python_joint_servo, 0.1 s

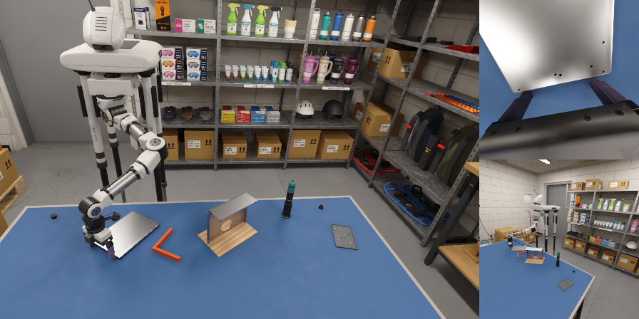R joints -47 82 105 88 -82 -75 -7, 788 21 775, 2 0 -100, 59 81 1, 110. Torso joints 674. Base. Camera 1642 414 1700, -85 15 -50, 14 99 7
arm.servo_j([-0.815, 1.427, 1.824, 1.537, -1.423, -1.301, -0.127])
arm.gripper.move(0.110)
torso.move(0.674)
base.move(0.000, 0.000, 0.000)

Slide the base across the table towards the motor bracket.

arm.servo_j([-0.905, 1.438, 1.859, 1.660, -1.400, -1.293, -0.095])
torso.move(0.677)
